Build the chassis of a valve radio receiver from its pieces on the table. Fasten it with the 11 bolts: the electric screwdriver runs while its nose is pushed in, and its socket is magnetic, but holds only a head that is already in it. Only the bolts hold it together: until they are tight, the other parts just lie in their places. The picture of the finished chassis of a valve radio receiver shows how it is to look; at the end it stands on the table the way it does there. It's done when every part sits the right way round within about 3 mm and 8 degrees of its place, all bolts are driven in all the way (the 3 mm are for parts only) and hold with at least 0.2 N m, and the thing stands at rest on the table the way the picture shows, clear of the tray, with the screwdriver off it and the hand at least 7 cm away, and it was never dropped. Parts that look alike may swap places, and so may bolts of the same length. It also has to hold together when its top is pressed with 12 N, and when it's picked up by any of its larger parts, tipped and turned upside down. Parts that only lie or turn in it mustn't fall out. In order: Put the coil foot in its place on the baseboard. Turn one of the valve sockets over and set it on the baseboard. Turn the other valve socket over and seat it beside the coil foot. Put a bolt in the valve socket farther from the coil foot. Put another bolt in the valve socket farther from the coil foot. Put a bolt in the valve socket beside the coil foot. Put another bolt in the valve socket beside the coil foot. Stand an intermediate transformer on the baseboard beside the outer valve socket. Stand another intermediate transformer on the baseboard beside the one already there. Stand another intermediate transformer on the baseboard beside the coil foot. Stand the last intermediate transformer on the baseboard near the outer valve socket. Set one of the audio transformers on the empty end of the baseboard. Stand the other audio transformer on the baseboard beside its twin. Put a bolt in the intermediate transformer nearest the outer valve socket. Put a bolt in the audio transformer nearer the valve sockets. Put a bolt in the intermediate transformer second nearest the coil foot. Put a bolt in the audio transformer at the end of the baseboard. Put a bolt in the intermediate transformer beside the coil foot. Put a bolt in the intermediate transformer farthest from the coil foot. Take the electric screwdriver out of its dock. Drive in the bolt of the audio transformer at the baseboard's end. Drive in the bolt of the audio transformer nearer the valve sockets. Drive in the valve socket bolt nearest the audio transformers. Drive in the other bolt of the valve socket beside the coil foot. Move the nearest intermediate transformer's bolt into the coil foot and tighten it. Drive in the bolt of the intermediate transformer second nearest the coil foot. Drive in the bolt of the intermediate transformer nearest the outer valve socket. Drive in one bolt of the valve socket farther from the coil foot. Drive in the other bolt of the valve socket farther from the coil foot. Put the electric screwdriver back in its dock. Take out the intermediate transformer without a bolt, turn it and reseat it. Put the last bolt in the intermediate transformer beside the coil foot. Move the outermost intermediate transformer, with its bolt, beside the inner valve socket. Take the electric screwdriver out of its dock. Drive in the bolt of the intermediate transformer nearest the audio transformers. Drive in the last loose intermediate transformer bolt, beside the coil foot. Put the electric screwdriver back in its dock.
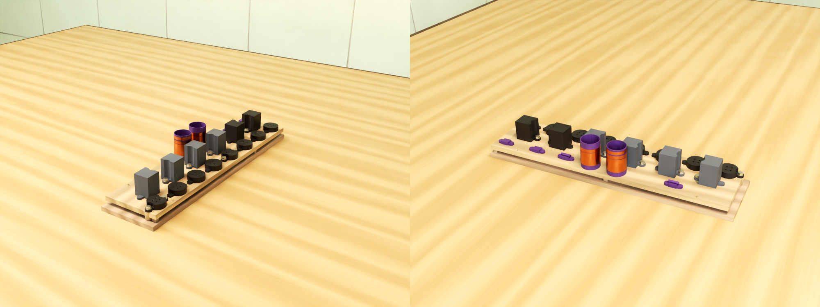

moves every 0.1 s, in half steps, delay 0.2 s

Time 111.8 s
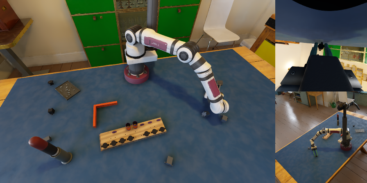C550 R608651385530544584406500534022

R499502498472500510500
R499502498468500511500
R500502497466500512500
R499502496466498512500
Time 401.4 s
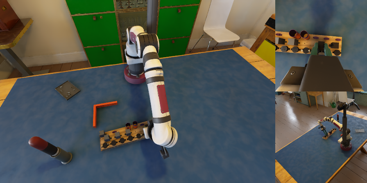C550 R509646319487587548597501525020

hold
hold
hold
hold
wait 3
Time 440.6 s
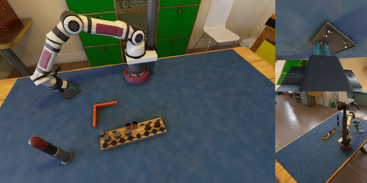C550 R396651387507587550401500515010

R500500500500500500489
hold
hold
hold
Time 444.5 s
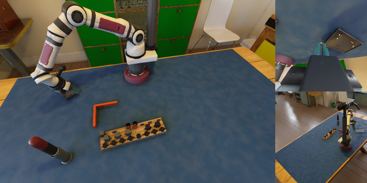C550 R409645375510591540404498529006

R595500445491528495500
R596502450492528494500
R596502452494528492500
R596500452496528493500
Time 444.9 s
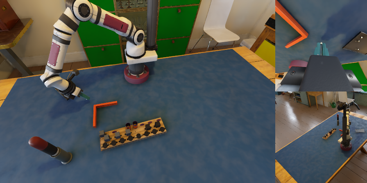C550 R428645362518593531411502546006

R601498456496530493500
R603498462498530491500
R605500468501530492500
R606504472504532492500
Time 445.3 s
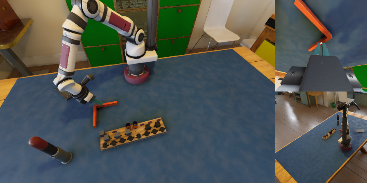C550 R449645352527593524423506563006

R606504475505532491500
R604504479507532489500
R601506484509532492500
R596510488512532493500
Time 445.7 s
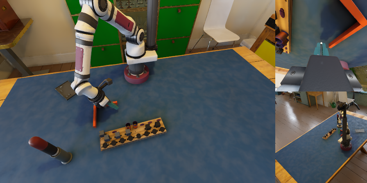C550 R471645347536591520439507579006

R580516494512526493500
R557520500511518494500
R534520503507510496500
R515520503
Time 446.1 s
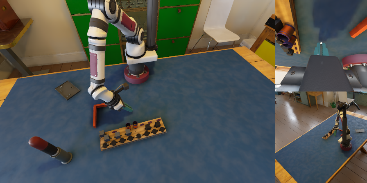C550 R491649345544587520458500591006

R504514502
hold
hold
hold
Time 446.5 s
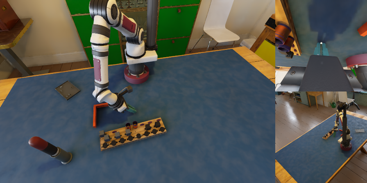C550 R493652345545587521459500591006

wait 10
R500502500500500500515
R500502500500500500506
R500500500
R499486498500500497500
R497464497502500493500
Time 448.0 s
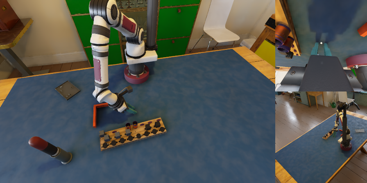C550 R493652345545587521459500591014

R495460497507500486500
R490468498512500477500
R487480497514500470500
R488490495515498467500
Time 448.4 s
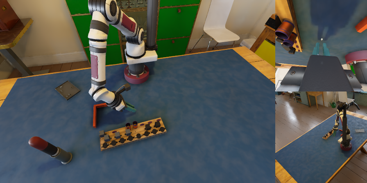C550 R492646345550584522459500591012

R488498495515498467500
R489502496515500467500
R489508496515500467500
R489514493515500467500
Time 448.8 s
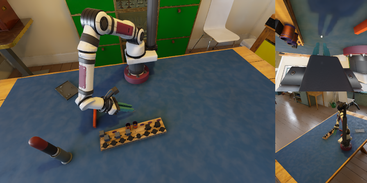C550 R490643344567567531458500591012

R491520495512500474500
R492526496509500482500
R495520497504500489500
R497510500
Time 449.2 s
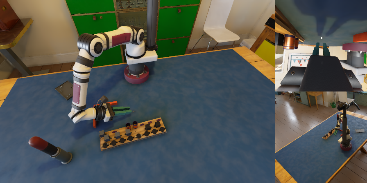C550 R487646342581545538458499591012

hold
hold
hold
hold
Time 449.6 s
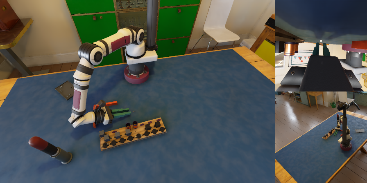C550 R486648342582542538458500591012

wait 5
R503500500
R505504503500506500500
R507506505500510500500
R508506504500508500500
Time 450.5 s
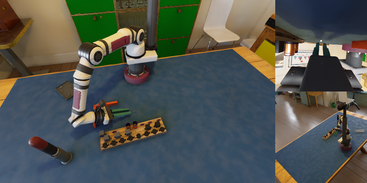C550 R487648342582542538458500591012

R508504504
R510504502
R510504502
R509504505
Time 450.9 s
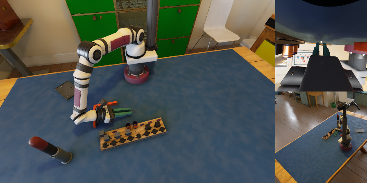C550 R489650343584542534463500593012

R509504505
R508504504
R508504504
R507502502
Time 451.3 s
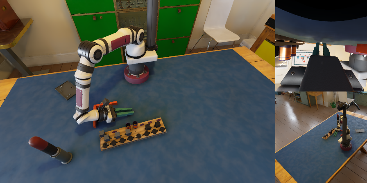C550 R490651344584542534463500593012

hold
R502500499
R500502500500500500488
hold
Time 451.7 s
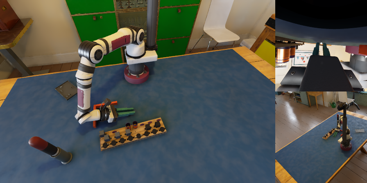C550 R492651345584542534462500593012

R500500500
hold
hold
hold
hold
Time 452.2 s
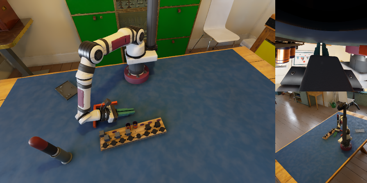C550 R492651344584542534462500593006

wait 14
R502494499
R505478496497500505500
R509462492495500512500
R514464486492502522500
R520474481490502529500
R522482479490502532500
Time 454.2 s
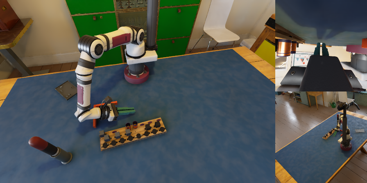C550 R493647344582547533463500593006

R521484478488502533500
R521488478487504534500
R522488479487504534500
R522490479488502533500
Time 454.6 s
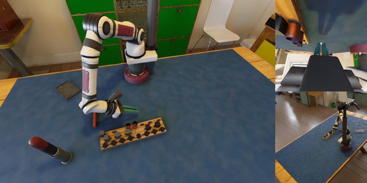C550 R497642339569567527464499593006

R519492479488502533500
R518492478488502533500
R519492476488502533500
R519492479487502534500
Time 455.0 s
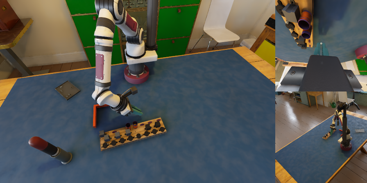C550 R502641335549585519467499594006

R519492479487502534500
R520494481488502533500
R520494481488504533500
R519494479485504533500
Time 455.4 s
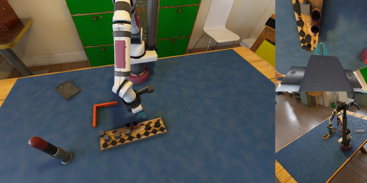C550 R506639330526596510468499595006

R521494478485502533500
R521494478488502533500
R521496478488504533500
R518502478487504531500
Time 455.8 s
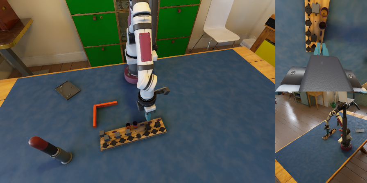C550 R510638325501600500470500595006

R518510480487502529500
R513518484491502520500
R506528492495502512500
R500532497
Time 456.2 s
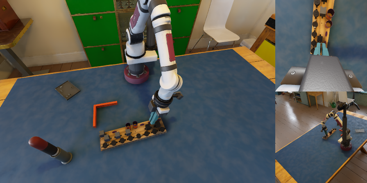C550 R514638320475597491472502596006

R500530500
R500516500
hold
hold
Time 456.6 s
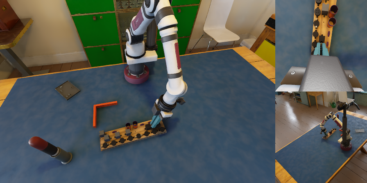C550 R515644319472595490473502596006

hold
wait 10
R497502500
R494502499
R494502499
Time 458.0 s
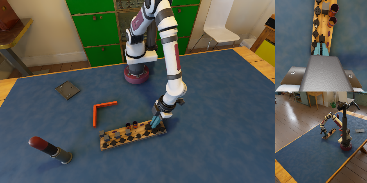C550 R515645319472595490472502596006

hold
R500502500
R500502500
R500502500
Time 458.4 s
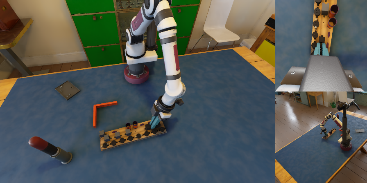C550 R514645319472595490472502596006

R500502500
hold
hold
R500502500
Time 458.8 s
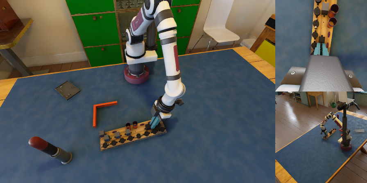C550 R514646319472595490472502596006

R500504500
R500504500
R500504500
hold
